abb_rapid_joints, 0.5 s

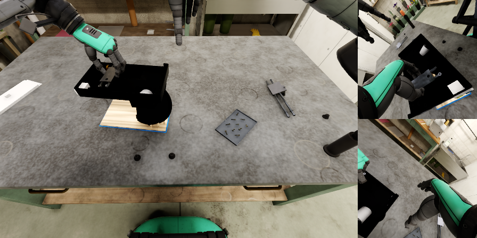R joints 103 20 -69 89 -122 96 -119, 582 -7 313, 0 0 -100, 100 0 0, 96, tips 15 -12 123, 21 106 124, 4 106 125, -13 107 122, -28 104 102. L joints 97 43 -81 64 120 -86 -79, 587 217 183, 3 0 -100, 14 99 1, 32, tips 15 -22 124, 24 -69 125, 7 -69 125, -10 -43 56, -22 -42 50. Torso joints 206. Base. Camera 155 -1 485, 61 -1 -80, -1 -100 0
T_ROB_R: MoveAbsJ [102.6,20.2,-69.0,88.6,-122.2,95.9,-119.3], vmax, fine, tool0;
T_ROB_R: g_MoveTo 96.0;
T_ROB_R: Set_thumb [15.0,-12.0,123.1];
T_ROB_R: Set_index [21.1,105.6,124.2];
T_ROB_R: Set_middle [3.9,106.3,125.3];
T_ROB_R: Set_ring [-12.5,106.7,121.6];
T_ROB_R: Set_little [-28.2,104.3,102.2];
T_ROB_L: MoveAbsJ [96.8,43.3,-81.1,63.5,120.4,-85.7,-78.8], vmax, fine, tool0;
T_ROB_L: g_MoveTo 31.8;
T_ROB_L: Set_thumb [15.2,-22.2,124.4];
T_ROB_L: Set_index [24.0,-69.1,125.3];
T_ROB_L: Set_middle [6.6,-68.9,125.4];
T_ROB_L: Set_ring [-10.1,-43.4,55.5];
T_ROB_L: Set_little [-22.0,-41.9,50.5];
Set_torso [205.7];
Set_base [0.0,0.0,0.0];

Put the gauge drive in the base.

T_ROB_L: MoveAbsJ [96.4,43.7,-81.1,64.2,120.3,-85.3,-78.8], vmax, fine, tool0;
T_ROB_L: g_MoveTo 16.9;
T_ROB_L: Set_thumb [16.9,-41.0,120.2];
T_ROB_L: Set_index [22.4,-60.7,123.3];
T_ROB_L: Set_middle [6.5,-60.8,123.2];
T_ROB_L: Set_ring [-10.3,-43.7,55.4];
T_ROB_L: Set_little [-21.2,-41.0,51.2];
Set_base [0.2,0.2,0.0];
